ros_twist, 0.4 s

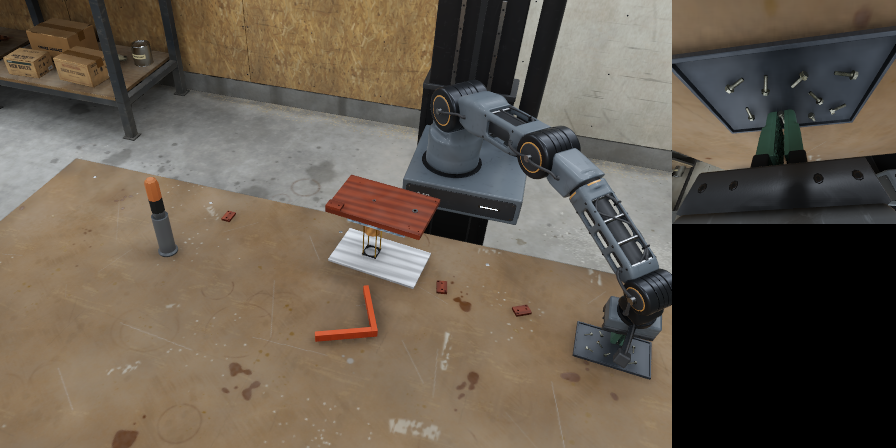R 465 434 20, -27 0 -96, 1 -100 0, 6. Base. Camera 1387 123 979, -72 -24 -65, -32 95 0

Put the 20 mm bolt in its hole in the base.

twist: {linear: {x: 0.001, y: -0.001, z: 0.024}, angular: {x: 0.00, y: 0.00, z: 0.00}}
gripper: {position: 0.000}
cmd_vel: {linear: {x: 0.000, y: 0.000}, angular: {z: 0.000}}
